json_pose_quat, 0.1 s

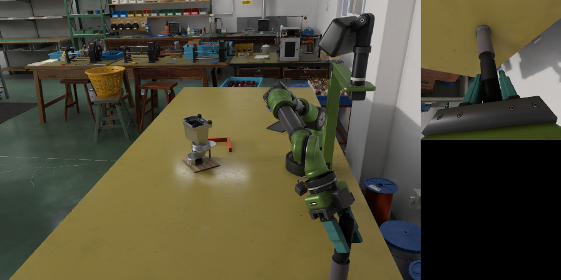R -11 630 152, -42 38 -82, -70 -71 3, 37. Camera 173 1244 648, 16 -91 -39, -99 -16 -4
{"arm": {"position": [-0.011, 0.630, 0.152], "rotation": [0.102, -0.881, 0.366, 0.281], "gripper": 0.037}}

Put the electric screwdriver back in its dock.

{"arm": {"position": [-0.012, 0.631, 0.149], "rotation": [0.103, -0.881, 0.366, 0.281], "gripper": 0.060}}
